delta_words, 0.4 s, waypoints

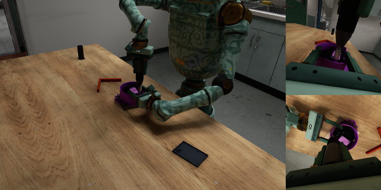R -4 461 982, 1 100 0, -94 1 34, 37. L -17 565 983, -58 -1 82, 82 0 58, 69. Base. Camera 649, 1 52 86, 100 -2 0

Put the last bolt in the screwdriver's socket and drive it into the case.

R left 1 up 9 tipaway 0 close 10 L down 3 away 1 tipaway 0 open 1 B500500500
